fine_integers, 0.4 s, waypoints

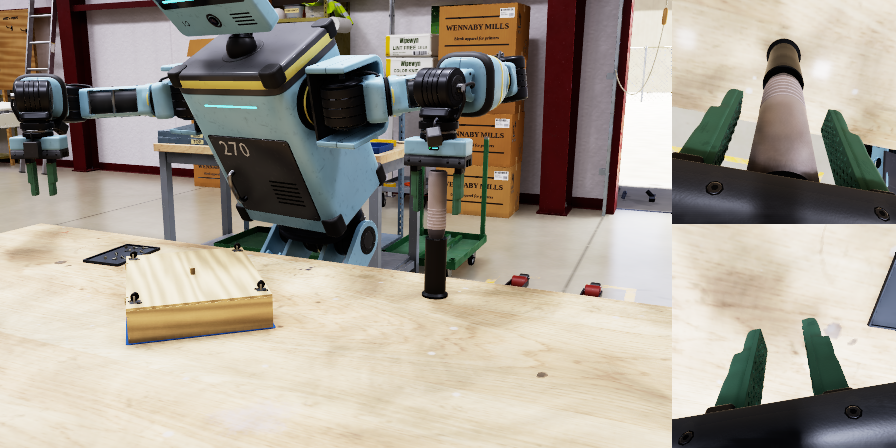R 471 -299 907, 0 0 -100, -61 79 0, 29. L 205 558 928, 0 0 -100, 19 -98 0, 62. Base. Camera 1254 1145 1168, -77 -60 -22, -61 79 -1
47137,-29892,90699,10104,-29713,37,2897,20515,55809,92766,-31244,-3075,21,6191,0,0,0

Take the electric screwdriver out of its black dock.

47131,-29907,90696,10103,-29713,38,2897,20507,55878,92673,-31231,-3081,-10,2191,-1,1,2
